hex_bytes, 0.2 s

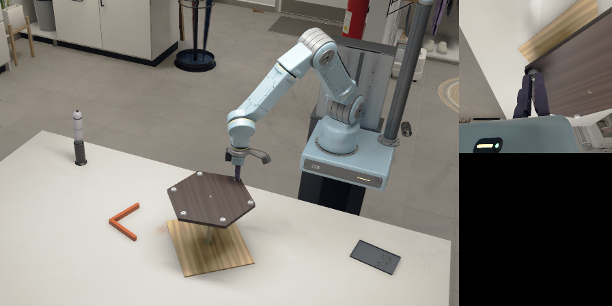R 86 1047 1437, 0 100 -3, -9 -3 -100, 6. Base. Camera 1266, 3 56 83, 100 -6 0

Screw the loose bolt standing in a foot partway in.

7FB80580080A7DCD17FFF800800800
